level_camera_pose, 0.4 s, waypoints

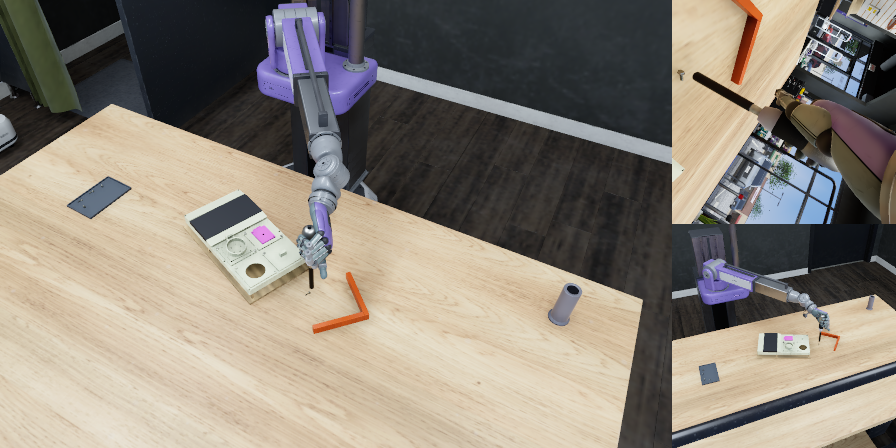R -84 865 747, -77 29 -57, 61 6 -79, 0, tips 65 95 79, 21 43 86, 5 35 82, -11 34 78, -28 40 74. Base. Camera 1021, 1 71 71, 100 -1 0
R479716437423529443561506421000t500500500i500500500m500500500r500500500l500500500 B500500500

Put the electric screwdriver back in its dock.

R479690437423529443561506421000t499499501i500499496m500500495r500499496l500499499
